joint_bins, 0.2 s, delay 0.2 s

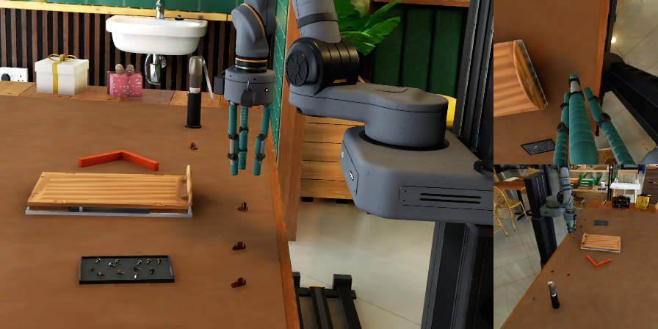R joints 22 33 15 147 -4 21 -12, 328 -236 81, 0 0 -100, -76 -65 -1, 38. Torso joints 702. Base. Camera 340 1294 528, -1 -96 -28, -100 -1 6

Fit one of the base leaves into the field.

114 145 135 127 124 120 143 49 128 128 128 128
